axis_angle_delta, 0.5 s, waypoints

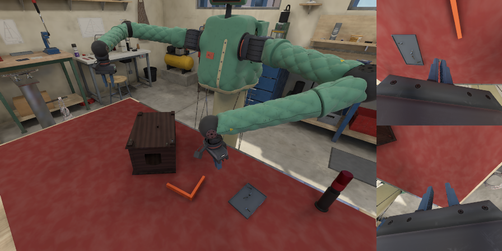R 676 -435 1042, 0 1 -100, 71 -71 -1, 30. L 664 374 881, -17 17 -97, -42 -90 -8, 6. Base. Camera 1141 603 1434, -63 -53 -56, -65 76 1

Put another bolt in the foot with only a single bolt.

right position: 0.0 0.0 0.0; rotation: 0.71 0.70 0.02 0.1
left position: 3.2 -13.4 7.9; rotation: -0.40 -0.91 0.12 34.1; gripper: 0.0
